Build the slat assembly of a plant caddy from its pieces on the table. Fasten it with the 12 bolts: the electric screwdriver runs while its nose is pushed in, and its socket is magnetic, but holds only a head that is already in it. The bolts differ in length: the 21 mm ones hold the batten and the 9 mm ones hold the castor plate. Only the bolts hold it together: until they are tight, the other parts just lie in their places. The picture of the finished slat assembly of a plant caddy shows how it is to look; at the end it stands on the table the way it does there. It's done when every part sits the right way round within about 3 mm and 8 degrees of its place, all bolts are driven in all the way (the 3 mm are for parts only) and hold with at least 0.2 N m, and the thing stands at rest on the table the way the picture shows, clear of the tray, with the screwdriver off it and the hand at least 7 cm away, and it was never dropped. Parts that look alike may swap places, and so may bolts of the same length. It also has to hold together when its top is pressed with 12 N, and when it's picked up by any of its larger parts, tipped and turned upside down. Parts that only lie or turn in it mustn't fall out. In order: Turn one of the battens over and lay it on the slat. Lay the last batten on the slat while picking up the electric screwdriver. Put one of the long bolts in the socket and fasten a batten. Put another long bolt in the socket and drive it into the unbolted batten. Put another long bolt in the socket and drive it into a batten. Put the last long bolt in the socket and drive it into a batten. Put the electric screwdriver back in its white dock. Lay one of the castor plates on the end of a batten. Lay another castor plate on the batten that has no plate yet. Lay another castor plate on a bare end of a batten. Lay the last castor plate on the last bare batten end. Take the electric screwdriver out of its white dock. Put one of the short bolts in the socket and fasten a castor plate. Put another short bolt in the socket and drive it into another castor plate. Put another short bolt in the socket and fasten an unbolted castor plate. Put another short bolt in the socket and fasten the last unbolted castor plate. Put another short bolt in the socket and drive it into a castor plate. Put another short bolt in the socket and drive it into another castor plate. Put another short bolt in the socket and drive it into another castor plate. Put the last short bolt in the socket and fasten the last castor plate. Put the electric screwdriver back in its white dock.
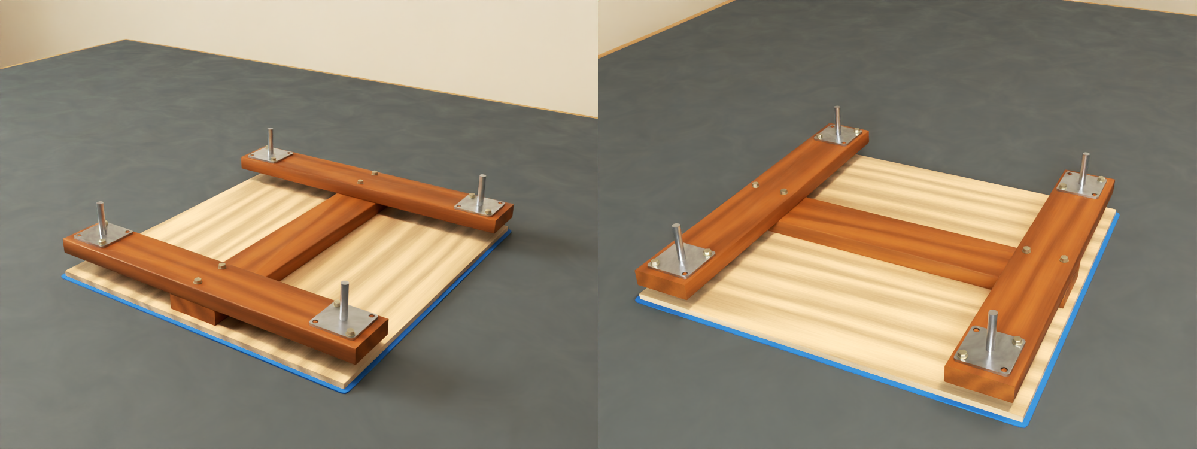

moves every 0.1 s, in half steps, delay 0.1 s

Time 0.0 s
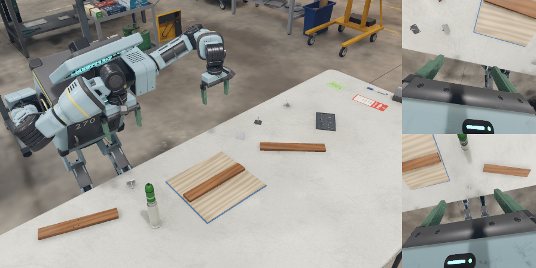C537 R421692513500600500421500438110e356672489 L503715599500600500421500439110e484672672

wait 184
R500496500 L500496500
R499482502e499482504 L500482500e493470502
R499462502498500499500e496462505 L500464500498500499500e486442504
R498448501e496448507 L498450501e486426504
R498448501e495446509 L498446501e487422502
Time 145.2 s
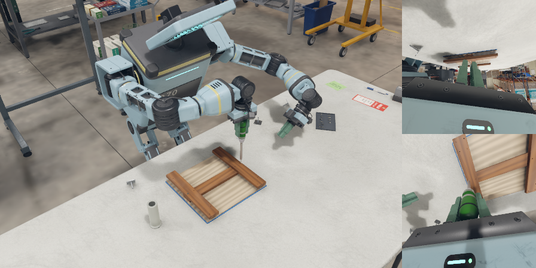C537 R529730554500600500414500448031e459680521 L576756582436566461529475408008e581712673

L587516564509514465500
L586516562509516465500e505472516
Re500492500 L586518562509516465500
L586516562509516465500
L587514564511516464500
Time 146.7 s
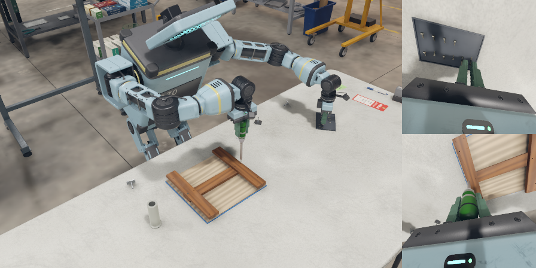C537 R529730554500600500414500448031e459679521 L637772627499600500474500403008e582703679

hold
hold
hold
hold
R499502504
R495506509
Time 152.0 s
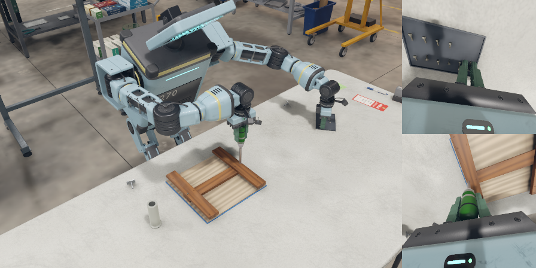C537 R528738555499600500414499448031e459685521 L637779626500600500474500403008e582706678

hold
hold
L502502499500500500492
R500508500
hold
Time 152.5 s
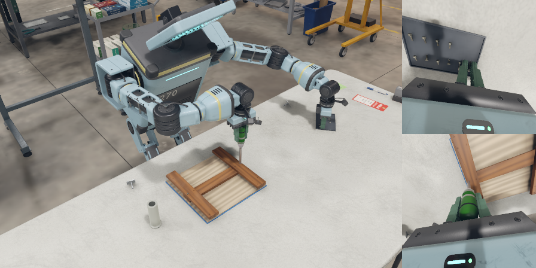C537 R528738555499600500414499448031e459685521 L637779626500600500474500403003e582706678

R500510500 L500500500
hold
hold
hold
hold
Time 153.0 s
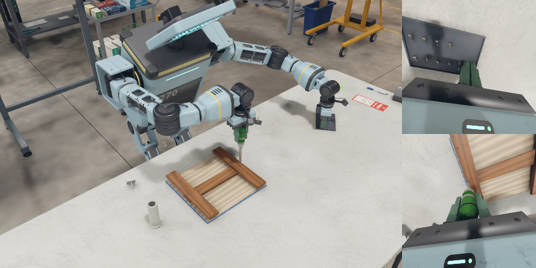C537 R528738555500600500414499448031e459685521 L637779626500600500474500403002e582706678

hold
R500510500
hold
hold
hold
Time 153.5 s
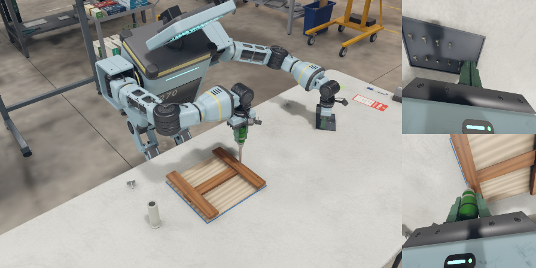C537 R528739555500600500415500448031e459685521 L637779626500600500474500403002e582706678

hold
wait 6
R500498500 L500490500
R500476500 L500468500
R501450498 L495448496500498500500
R499420496 L483436488497496503500
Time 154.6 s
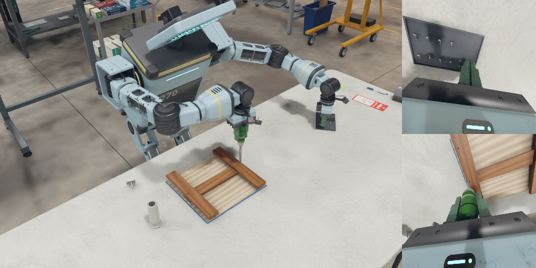C537 R528737555499600500414500448031e459684521 L637776626500600500474500403002e582705679

R493406488 L462442474492494512500
R488406471 L434464455489488522500
R485410460 L418482441487484527500
R481410454e472444489 L411490435486482531500
R482430463e473442492 L409490436486482533500
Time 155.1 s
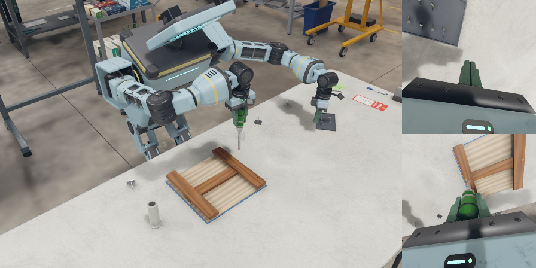C537 R526713549500600500414500448031e456672519 L624764617487599492483490402002e582702681

R490474478 L409490436488484532500e500510492
R497506491 L409492436488484532500
L412486433488484534500
R498506499 L409492436491484535500
L411486435490484532500
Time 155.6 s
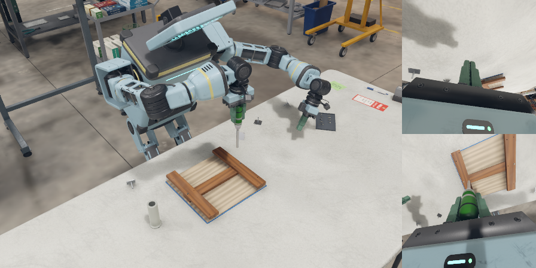C537 R523706544500600500414500448031e452665518 L597761597458587475507476403002e582706679

L411486437492486533500
R500498500 L411484437491486535500
L411484437493486536500e494524477
L411484437493488536500
L410486439493490536500
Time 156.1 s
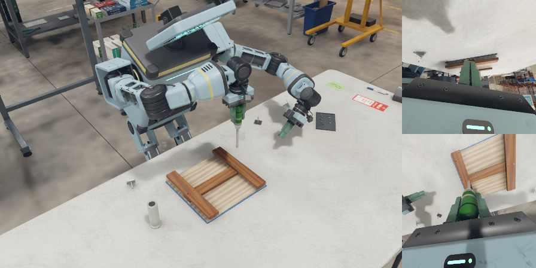C537 R523705544500600500414500448031e452665518 L572756579437568462528475407002e581713673

L410486439495490536500
L414484438495490536500
L414482438495490536500e483536466
L414482440497492537500
L414482438497494537500
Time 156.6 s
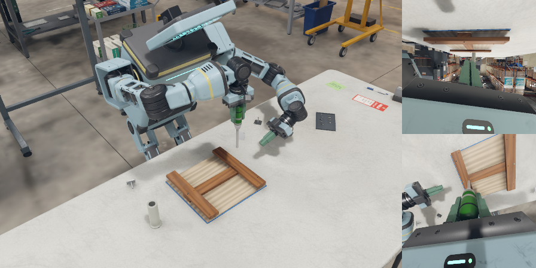C537 R523706544500600500414500448031e452665518 L551752563423544454543482411002e577723664

L416484439497494537500
L418484441498494535500
L426484448499496531500
L441488459500498527500
L461492471499498518500
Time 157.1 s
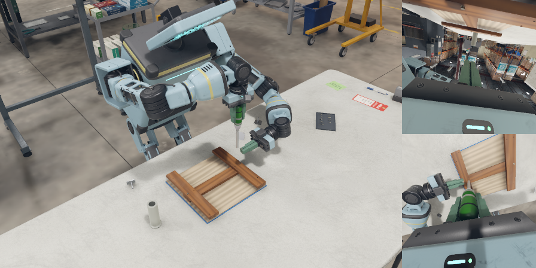C537 R523706544500600500414500448031e452665518 L528748547415516449551496414002e568735652

L483498488
L496500499
hold
hold
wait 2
R500500500500496500500
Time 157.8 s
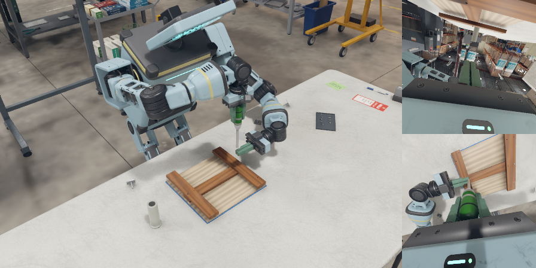C537 R523706544500600500414500448031e452665518 L523747543415509449552499414002e565738649

R502506501501484498500
R502514501501474498500
R500514500500468500500
R500508500500466500500 L500498500
R500506500500466500500
